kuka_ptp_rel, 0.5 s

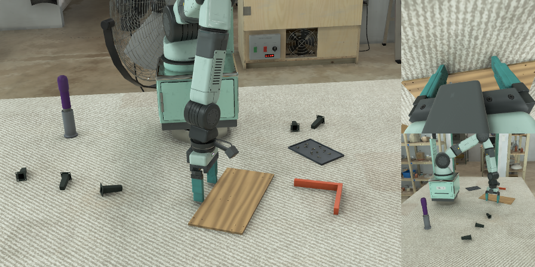R joints -18 57 -15 115 54 15 68, 411 7 17, 0 0 -100, -92 38 0, 94. Camera 1819 -7 840, -91 0 -42, 3 100 -4

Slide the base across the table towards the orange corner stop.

PTP_REL {A1 -2.36, A2 0.28, A3 -0.89, A4 -0.60, A5 0.85, A6 0.62, A7 2.97}
